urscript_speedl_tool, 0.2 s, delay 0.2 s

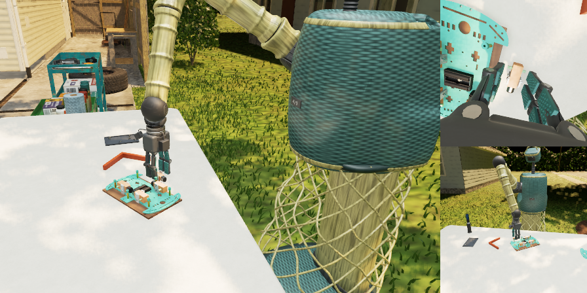R -206 561 1059, 0 100 0, 62 0 78, 46. Base. Camera 599, 1 40 92, 100 -3 0

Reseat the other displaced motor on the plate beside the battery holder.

speedl(in_tool([-0.006, 0.004, 0.000, 0.00, 0.00, 0.00]), a=5)
rq_move(223)
set_base([0.000, 0.000, 0.00])
